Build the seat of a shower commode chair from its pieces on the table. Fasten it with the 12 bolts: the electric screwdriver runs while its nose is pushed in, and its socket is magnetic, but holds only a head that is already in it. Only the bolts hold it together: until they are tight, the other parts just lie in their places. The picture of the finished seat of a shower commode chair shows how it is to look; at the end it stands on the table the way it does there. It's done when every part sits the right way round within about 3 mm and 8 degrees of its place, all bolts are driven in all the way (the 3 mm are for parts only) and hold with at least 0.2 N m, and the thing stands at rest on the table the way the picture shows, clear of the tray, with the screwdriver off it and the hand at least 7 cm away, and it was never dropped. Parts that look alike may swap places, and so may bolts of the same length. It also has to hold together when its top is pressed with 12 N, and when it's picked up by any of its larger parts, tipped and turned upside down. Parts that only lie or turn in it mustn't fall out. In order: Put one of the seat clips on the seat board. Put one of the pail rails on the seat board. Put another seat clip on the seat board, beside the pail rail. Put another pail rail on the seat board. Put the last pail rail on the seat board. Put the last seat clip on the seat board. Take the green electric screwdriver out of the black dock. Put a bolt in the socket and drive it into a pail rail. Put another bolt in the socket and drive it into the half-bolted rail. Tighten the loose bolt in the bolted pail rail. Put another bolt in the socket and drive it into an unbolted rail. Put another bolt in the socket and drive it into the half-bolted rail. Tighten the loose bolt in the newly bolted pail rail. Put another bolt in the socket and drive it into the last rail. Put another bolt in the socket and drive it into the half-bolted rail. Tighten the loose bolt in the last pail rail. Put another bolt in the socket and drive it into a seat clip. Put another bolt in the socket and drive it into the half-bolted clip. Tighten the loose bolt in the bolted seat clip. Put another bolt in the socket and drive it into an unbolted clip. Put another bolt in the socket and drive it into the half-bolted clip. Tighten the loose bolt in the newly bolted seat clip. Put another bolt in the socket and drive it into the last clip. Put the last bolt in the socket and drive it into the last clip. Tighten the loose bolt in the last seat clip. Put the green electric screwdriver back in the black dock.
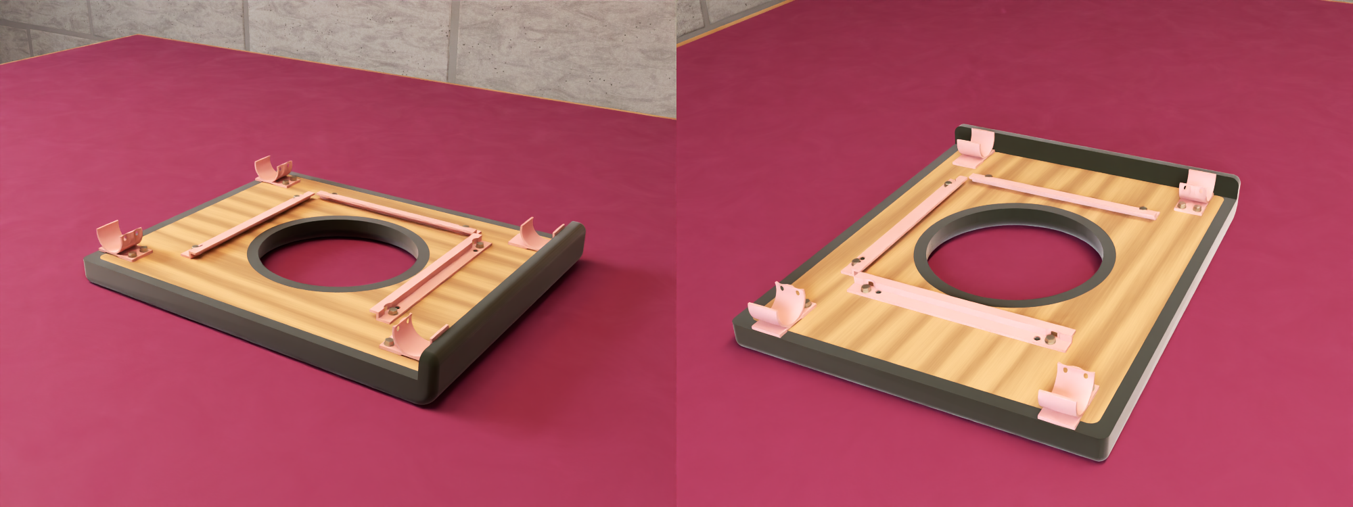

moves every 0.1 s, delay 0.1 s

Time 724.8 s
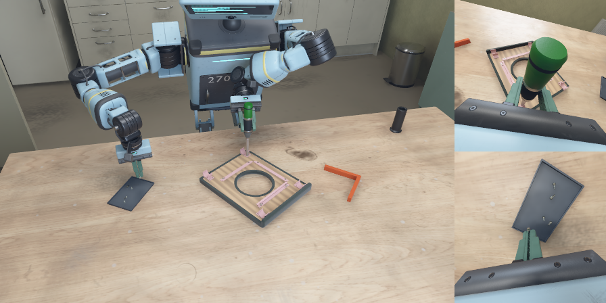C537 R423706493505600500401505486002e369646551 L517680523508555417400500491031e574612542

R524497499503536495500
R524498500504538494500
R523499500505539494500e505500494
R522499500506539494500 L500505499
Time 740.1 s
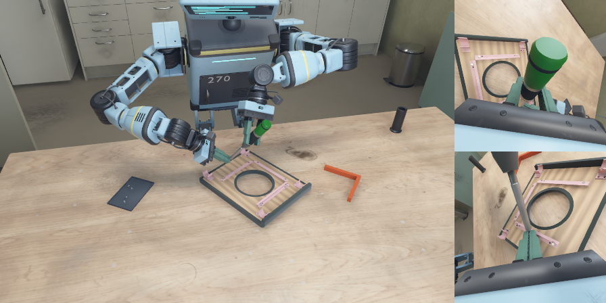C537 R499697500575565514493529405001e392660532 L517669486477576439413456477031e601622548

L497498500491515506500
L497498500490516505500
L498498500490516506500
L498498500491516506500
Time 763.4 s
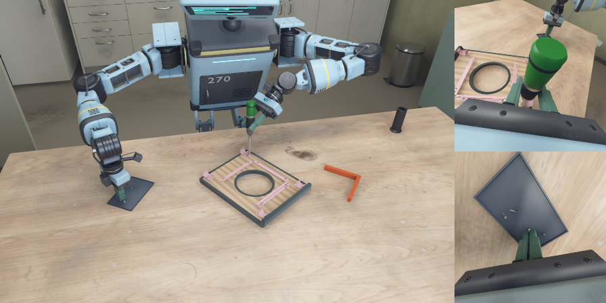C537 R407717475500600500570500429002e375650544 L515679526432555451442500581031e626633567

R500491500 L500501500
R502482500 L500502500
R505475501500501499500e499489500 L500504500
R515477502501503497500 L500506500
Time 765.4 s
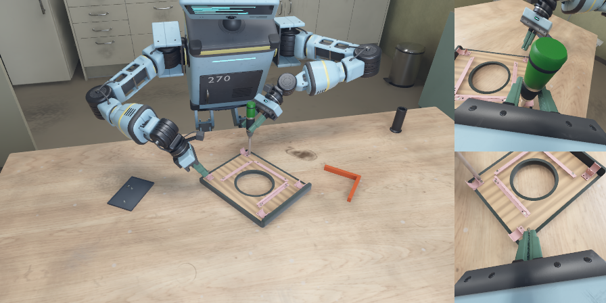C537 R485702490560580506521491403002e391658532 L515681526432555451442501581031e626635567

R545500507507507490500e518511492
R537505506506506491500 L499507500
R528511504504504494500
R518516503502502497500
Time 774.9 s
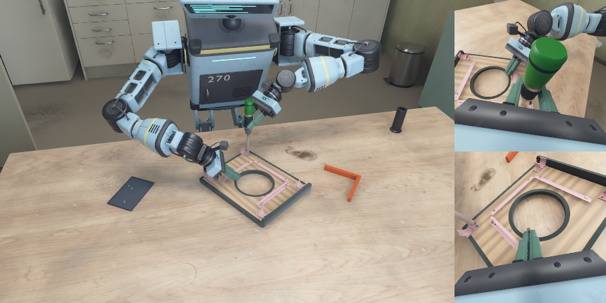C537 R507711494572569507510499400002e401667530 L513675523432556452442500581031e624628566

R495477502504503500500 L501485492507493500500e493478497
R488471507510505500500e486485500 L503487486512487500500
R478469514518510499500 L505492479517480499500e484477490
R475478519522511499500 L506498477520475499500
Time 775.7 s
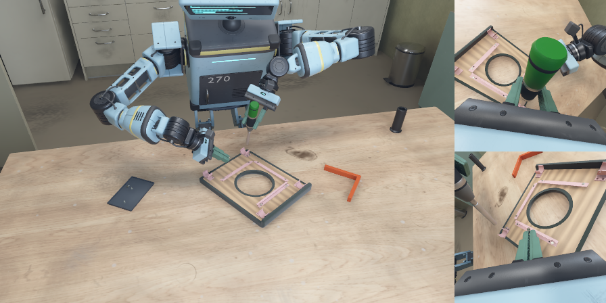C537 R499696501575565514493529405002e392660533 L517668507464578450407474527031e610612557

L506496475513469499500
L506494475511469499500e470487488
L507495476509468499500
L507494476507467498500
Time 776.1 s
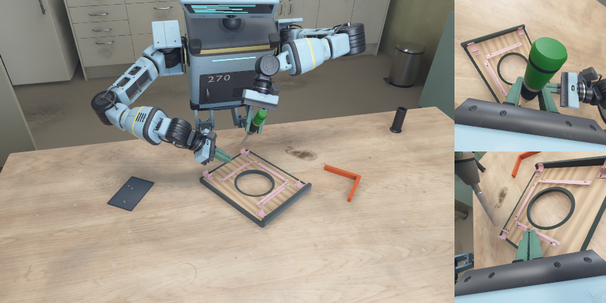C537 R499697501574565515493530405002e392662533 L520667496488588453406475476031e597607551

L506493475505467498500
L503496478504470498500
L500500485502477498500
L497504492500486498500
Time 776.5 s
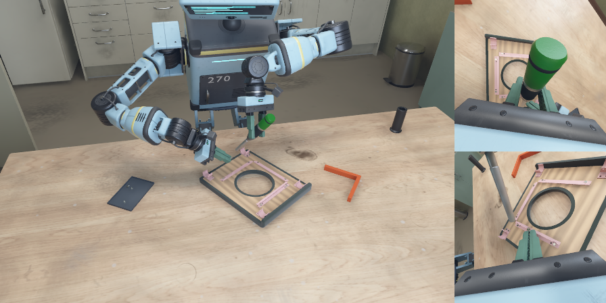C537 R499697501575565514493529405002e392662533 L521665488508591458423480440031e583606546

L497505497499494499500
L497504500
R501500500
hold
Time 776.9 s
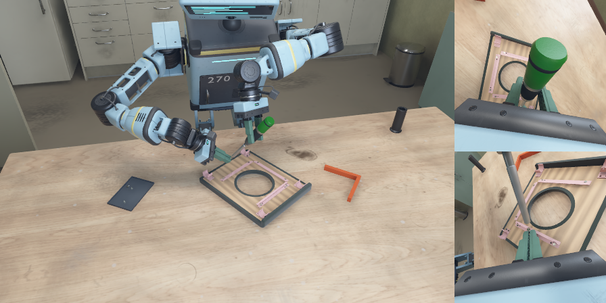C537 R500697501575565514493529405002e392662533 L520667486513590459428480433031e581606545

hold
hold
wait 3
Le501506498
Le504518495
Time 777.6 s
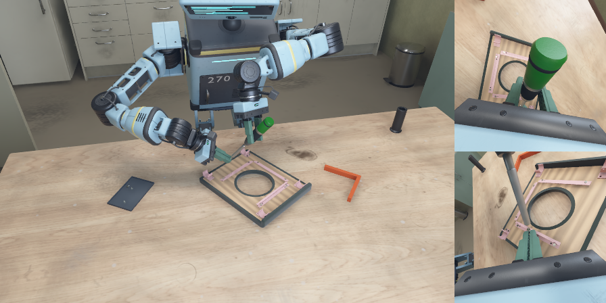C537 R500697501575565514493529405002e392662532 L520667487513590459428480434031e581607545

Re499498500 L500500500e506527492
Le505529492
Le503529493
Le501531494
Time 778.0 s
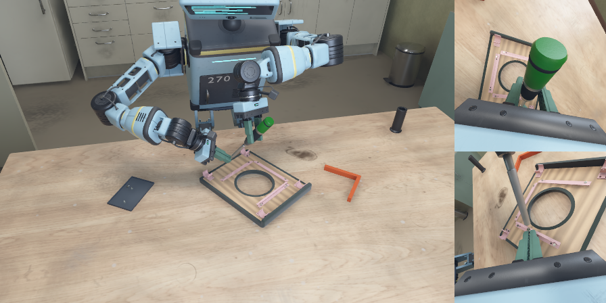C537 R500697501575565514493529405002e392661533 L520667486513590459428480434031e583619542

Re499502500 Le499530495
Le498527496
hold
hold
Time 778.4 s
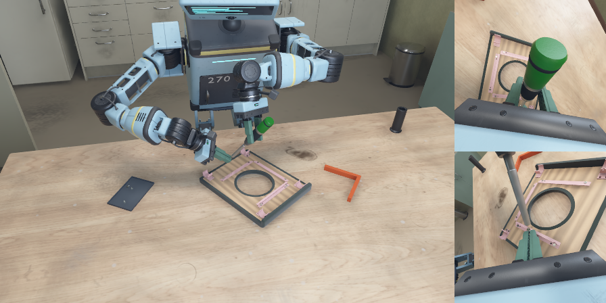C537 R500697501575565514493529405002e392661532 L520667487513590459428480434031e583630540

hold
L500499501
hold
hold
hold
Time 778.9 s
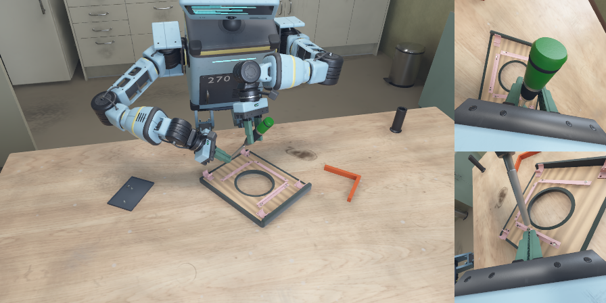C537 R500697501575565514493529405002e392661532 L520667487513590459428480434031e583630540

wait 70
L500501501
L499503503501499500500
L499504503
R499499500 L498504502
L498503502
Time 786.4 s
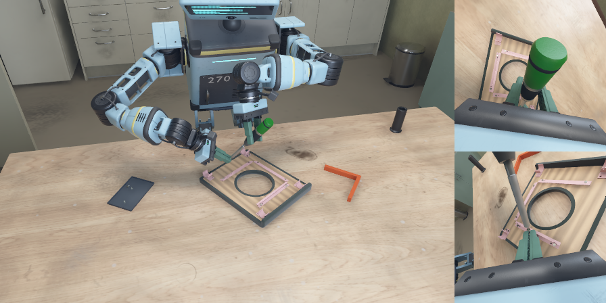C537 R500697501575565514493530405002e392661532 L520669487513591460428481433031e583631540

L498502502
L499501501
L500501501
hold
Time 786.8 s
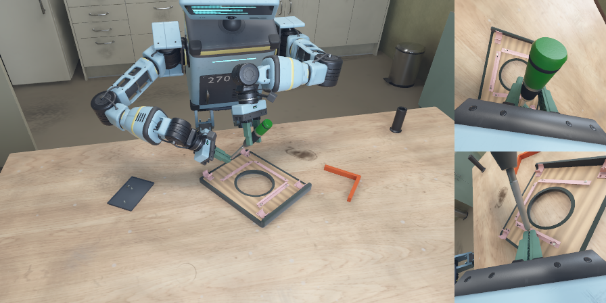C537 R499697501574565514493530405002e392661532 L519670488513591460428481433031e583631540

R501499500
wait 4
L499499499
L500499498
L501499499
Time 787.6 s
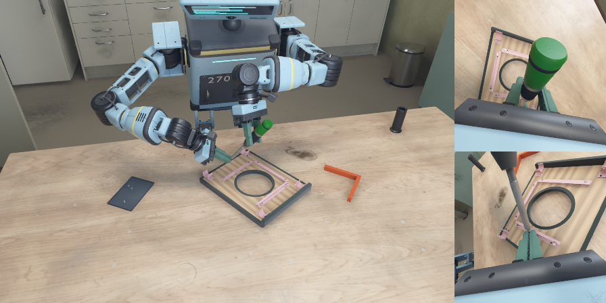C537 R500697501574565514493529405002e392661532 L519670488513591460428481433031e582631540

L502499501
L501499502
L499498502
L498498501
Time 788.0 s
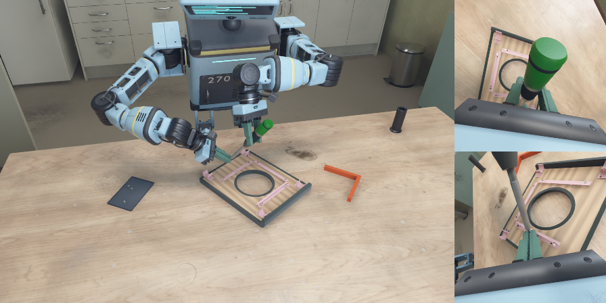C537 R500697501575565514493529405002e392661532 L520670488513591460429480433031e583631540

L497499500500501499500
L498500499497506502500
L499500499493512504500
L499500500491515506500
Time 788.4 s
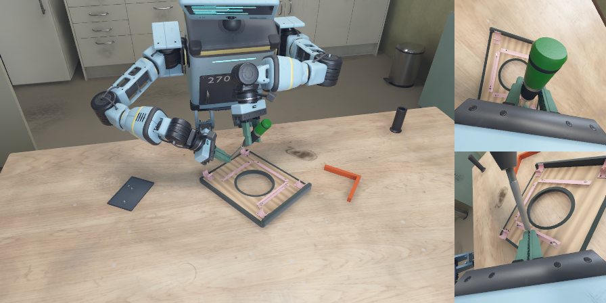C537 R499697501574565514493530405002e392661532 L519670488509589456425477438031e586632541

L498500500491516506500
L497499499491516505500
L498499499491516505500
L498498499491516506500
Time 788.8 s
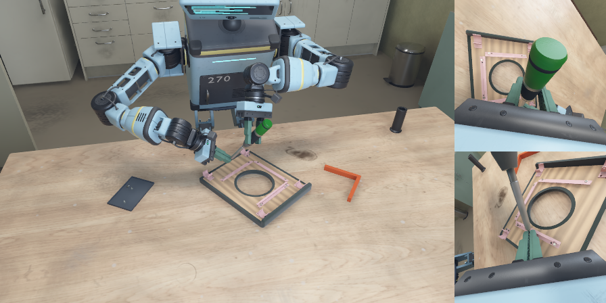C537 R500697501574565515493530405002e392661532 L518669487490582444416463461031e597636545

L498499499491516506500
L497498500491516505500
L497498500491515505500
L497498500491515505500
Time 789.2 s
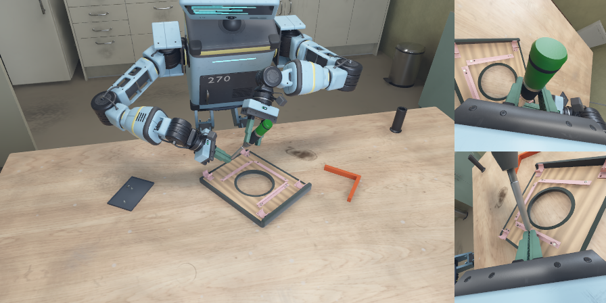C537 R500697501575565514493529405002e392661532 L517669487469572438413452487031e606641550

L498498500491516506500
L499498500490516506500
L499498501490515505500
L498497502490515505500
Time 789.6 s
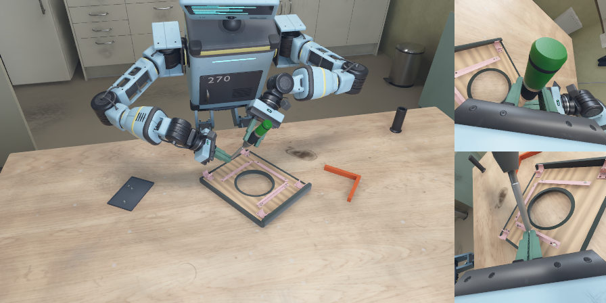C537 R500697501575565514493529405001e392661532 L516668487447558438419444518031e613647555

L498497501491516505500
L498498501491516505500
L499498502491515505500
L500498501494510504500
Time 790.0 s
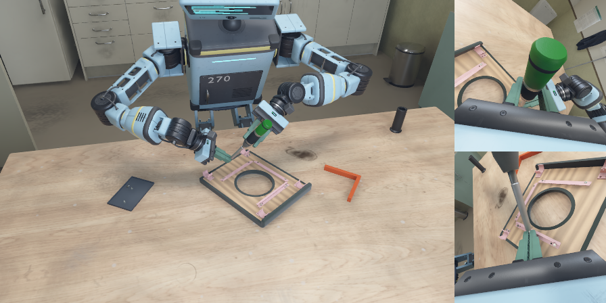C537 R500697501575565514493529405001e392661532 L515668487431546444429442540031e618649560

L501498500
L501498500
hold
hold
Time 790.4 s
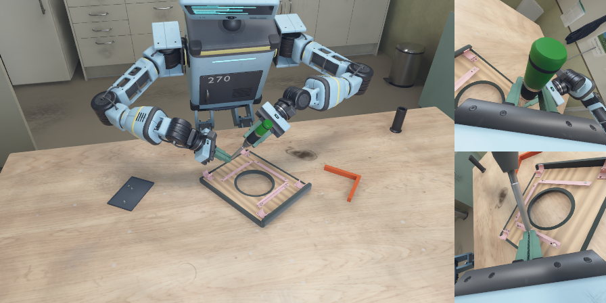C537 R500696501575565514493529405002e392661532 L515667487426542447433442547031e619649560

hold
hold
hold
L500499501
L500500501
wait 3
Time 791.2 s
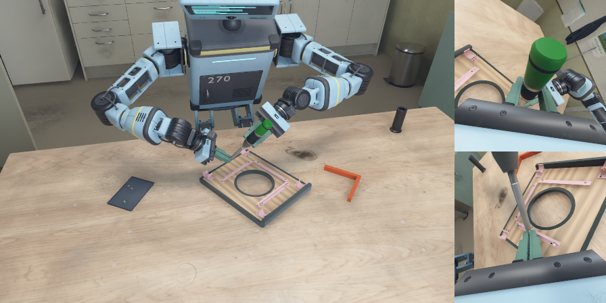C537 R500697501575565514493529405002e392661532 L515668487427542447433442547031e618649560

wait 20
L499500500
hold
hold
R500500500500500500514
R500500500500500500508
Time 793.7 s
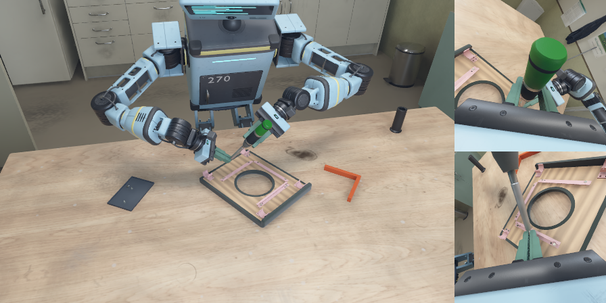C537 R500697501574565514493530405004e392661532 L515668487427542447433442547031e618649560

hold
hold
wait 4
R499499500
R496495499
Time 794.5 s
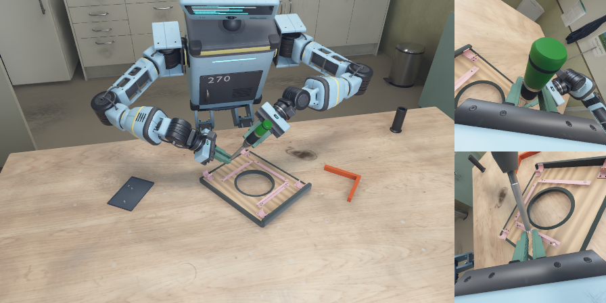C537 R500697501574565514493530405009e392661532 L515668487427543447433442547031e618649560

R491492498498498500500 L499499500499500499500
R485492497492493500500 L493500501498499497500
R480495495486488500500 L485501501497496494500
R477499493479481500500 L473502501495493489500
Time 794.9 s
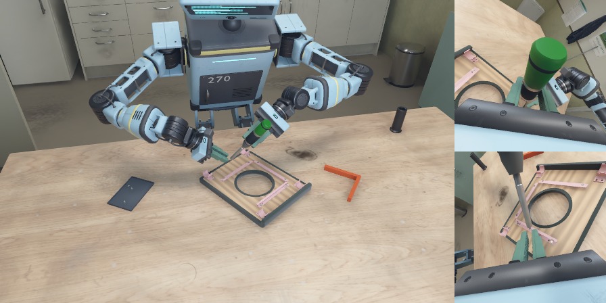C537 R495694500573566514499522402009e389659534 L513668487429544445430445547031e616650558

R477504493475476501500 L465502501492490485500
R478505493473474501500 L461502502491488482500
R480504493474473501500 L461502503492487480500
R480503493474473502500e495494502 L461500503492487479500
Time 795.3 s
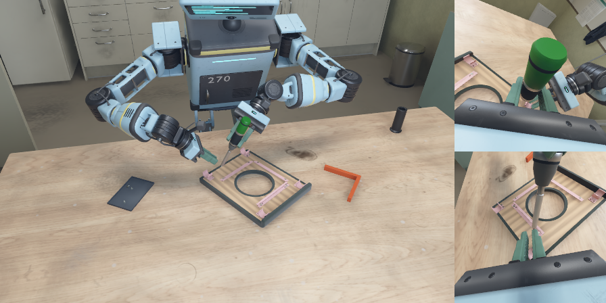C537 R484695497567573513538482409009e386659536 L496669488453552429412473538031e596650545

R479503494475473502500 L463501503493488480500
R479503494476472502500 L468506502496491483500
R479505493476471502500 L476511501497493488500
R479504493477470502500 L487515501498496494500
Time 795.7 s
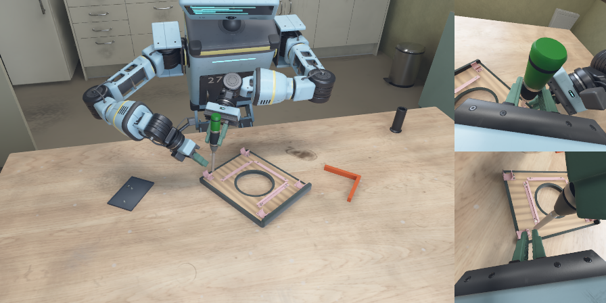C537 R475697494560579512570455445009e384657538 L482672488478555420403498526031e572644538

R480504493478470502500 L496515501
R480503493478469502500 L500511500
R479504493479469502500 L501506500
R478504493480469503500e496494502
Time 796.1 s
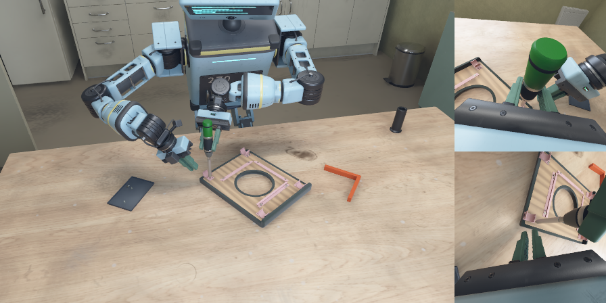C537 R467698491553584511585447491009e382657539 L481677488479555419403500525031e570647538

R478504493480468503500 L500500501500500499500
R478503493481467503500
R478503494482467503500
R478503493483467503500
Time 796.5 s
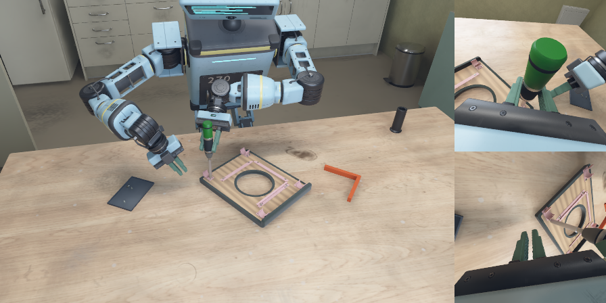C537 R456700488544589509575458551009e381655540 L481677489480555419403501525031e569647538

R478504494483467503500
R478504494484466503500
R478502495485466504500e496494502
R479502494486466504500
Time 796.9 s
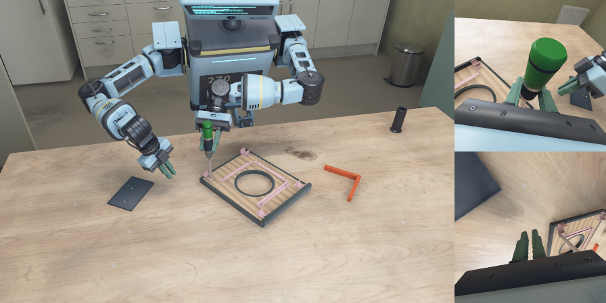C537 R447702485536593507540478589009e379654541 L481677489480555419403501525031e569647538

R478503494486465504500
R478503493487465504500
R478503492488465504500
R479503493489464504500
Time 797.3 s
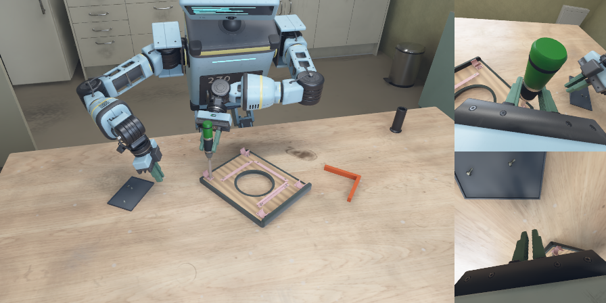C537 R438703482528596505497495600009e378653542 L481677489480555419403501525031e569647538

R478503493490464504500
R478504493491464505500e498495501
R479505493491464505500
R479504493492463505500
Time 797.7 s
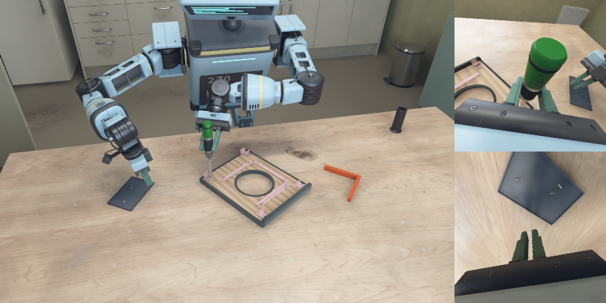C537 R429704479519598504446507584009e377652542 L481677489480555419403501525031e569647538

R477504492493463505500
R478503492494463505500
R479503492494464505500
R480503493495464505500
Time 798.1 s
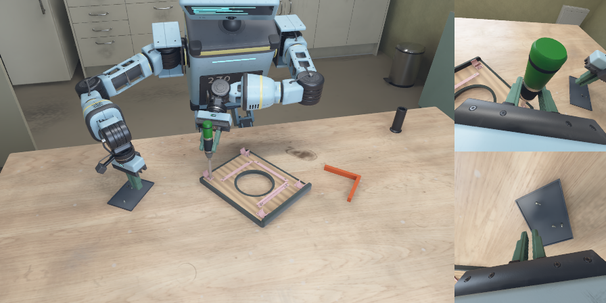C537 R419706475510600501407508537009e377652542 L481677489480555419403501525031e569647538

R480503494496464506500e499495500
R480505494497466506500
R483508495498472504500
R490514498499483503500
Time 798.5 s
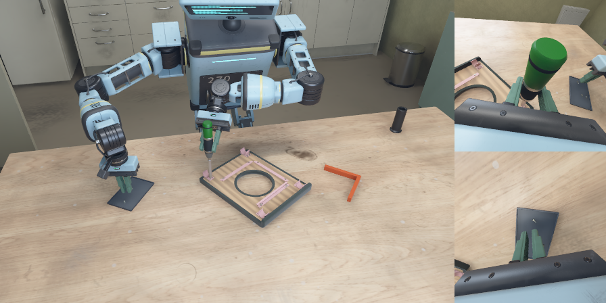C537 R411709472502600500401502488009e377651543 L481677489480555419403501525031e569647538

R496516499500493501500
R499513500500498500500
R500507500
R500503500
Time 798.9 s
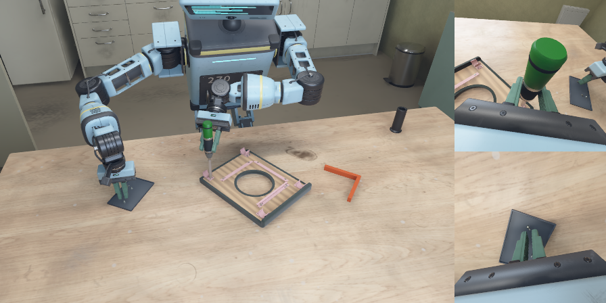C537 R409714472501600499402501482009e377652543 L481677489480555419403501525031e569647538

hold
hold
hold
hold
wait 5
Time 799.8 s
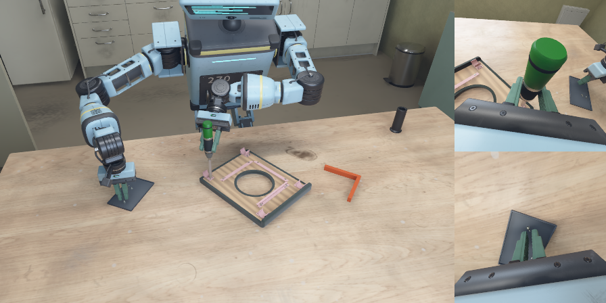C537 R409714472501600499402501482009e377652543 L481677489480555419403501525031e569647538

hold
hold
hold
hold
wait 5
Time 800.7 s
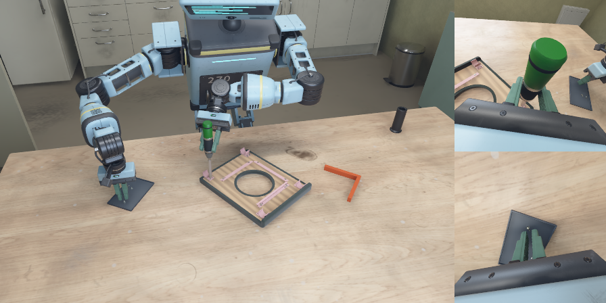C537 R409714472501600499402501482009e377652543 L481677489480555419403501525031e569647538

hold
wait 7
R501502501500504501500 L499499501
R501504501500510501500 L498499501
R501504501500509500500
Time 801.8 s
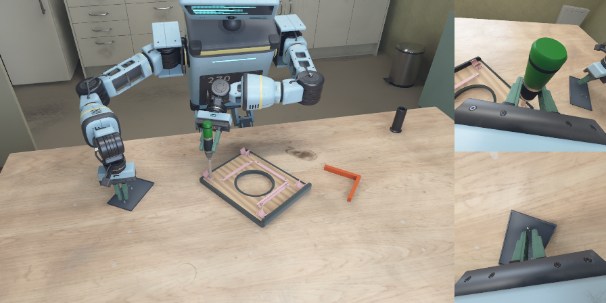C537 R410715472500600499401500489009e377653543 L481677489480555419403501525031e569646538

R501504500 L499499501
R501503499 L499500501
R501503499
R500502500 L500501501
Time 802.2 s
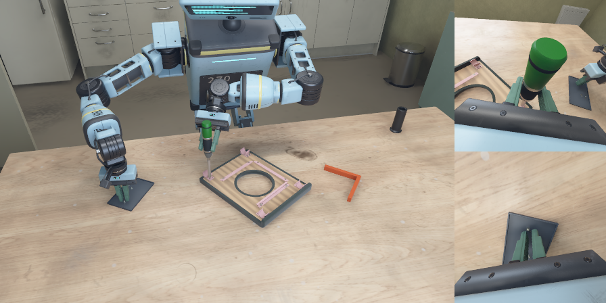C537 R410716472500600499400500492009e378654542 L480677489480555419403501525031e569647538

L500502501
hold
R500500501 L501501501
R500500501500500500491
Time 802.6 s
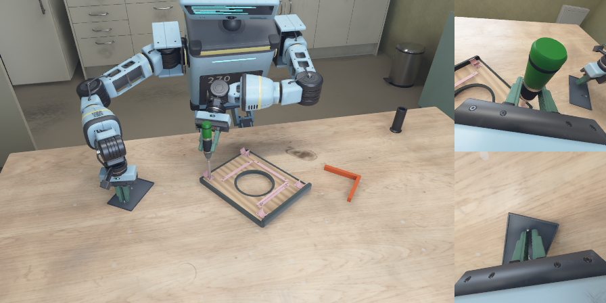C537 R410717472500600499400500492009e378654543 L481678489480555419403501525031e569647538

R500500500
L500499500
hold
hold
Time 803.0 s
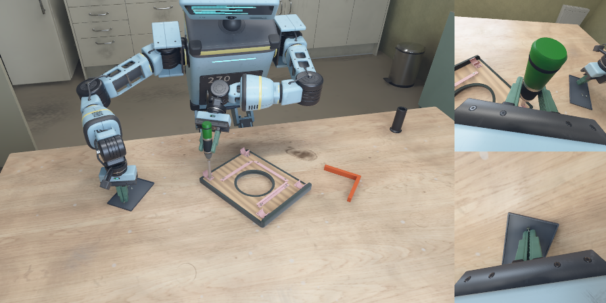C537 R410717472500600499400500492002e378654543 L481678489480555419403501525031e569647538

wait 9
L500500500
L500501499
L500502499
L501501499
L501501500
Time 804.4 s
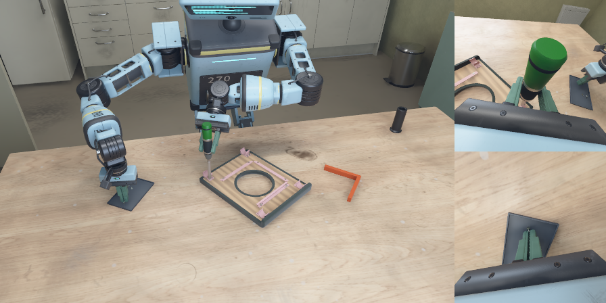C537 R410717472500600499400500492002e378654543 L481679489480555419403501525031e569647538

hold
hold
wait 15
L499500501
L499501502
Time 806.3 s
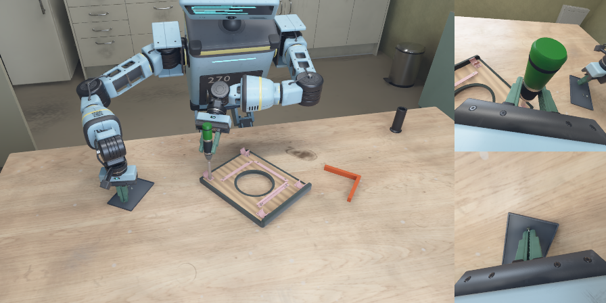C537 R410717472500600499400500492002e378654543 L481679489480555419403501525031e569648538

L499501503
hold
L499500501
hold
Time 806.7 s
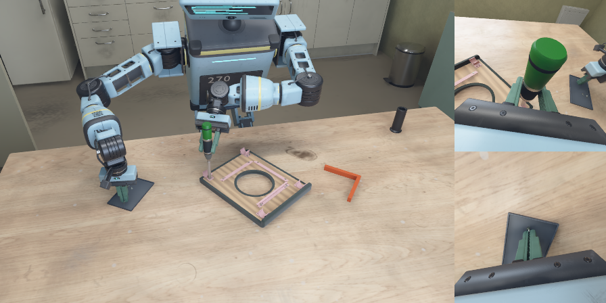C537 R410717472500600499400500492002e378654543 L481679490480554419403501525031e568648538

L500500500
L501499499
hold
hold
